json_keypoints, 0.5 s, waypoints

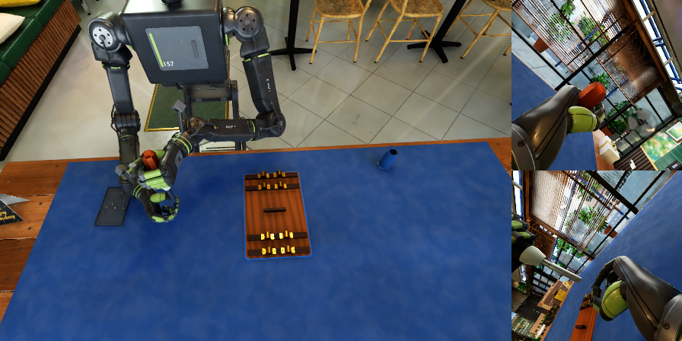R 538 -7 124, 7 100 7, 100 -7 -1, 0, tips 18 39 106, 20 51 108, 7 45 63, -10 42 57, -22 41 52. L 551 -69 327, 44 -89 8, -88 -45 -15, 0, tips 35 -64 102, 20 -37 68, 5 -36 68, -10 -32 64, -22 -30 62. Base. Camera 860 225 824, -53 0 -85, 4 100 -2
{"right": {"points": [529.3, -126.1, 116.1, 527.9, -6.0, 124.2, 547.8, -7.4, 124.1], "thumb": [18.0, 38.8, 106.1], "index": [19.8, 51.2, 108.0], "middle": [6.6, 44.7, 63.4], "ring": [-10.1, 42.4, 56.8], "little": [-21.8, 41.1, 51.8]}, "left": {"points": [497.5, 38.1, 318.1, 541.8, -73.6, 325.9, 559.4, -64.7, 328.9], "thumb": [35.1, -63.8, 102.4], "index": [19.8, -37.3, 68.5], "middle": [5.4, -35.8, 68.3], "ring": [-9.5, -31.6, 64.0], "little": [-22.0, -30.1, 61.9]}, "base": [0.0, 0.0, 0.000]}

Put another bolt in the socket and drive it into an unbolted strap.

{"right": {"points": [529.9, -126.4, 116.9, 528.2, -6.2, 123.7, 548.2, -7.6, 123.7], "thumb": [17.9, 42.7, 104.0], "index": [20.3, 47.8, 106.0], "middle": [6.6, 44.8, 63.8], "ring": [-10.2, 42.3, 57.1], "little": [-21.5, 41.4, 52.2]}, "left": {"points": [498.4, 37.5, 305.0, 542.3, -74.4, 311.9, 560.0, -65.5, 315.0], "thumb": [34.6, -65.7, 101.5], "index": [21.8, -47.1, 58.3], "middle": [5.3, -45.7, 58.3], "ring": [-10.1, -43.6, 52.4], "little": [-21.9, -41.1, 46.0]}, "base": [0.2, 0.3, 0.000]}
